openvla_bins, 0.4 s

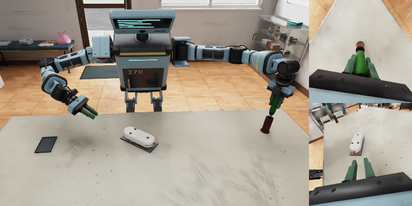R -313 63 1115, 83 56 6, -29 51 -81, 21. L 629 8 1124, 0 84 54, 55 45 -70, 30. Camera 785, 0 -84 -54

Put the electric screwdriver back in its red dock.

128 128 128 128 128 128 49 128 136 133 128 128 128 1
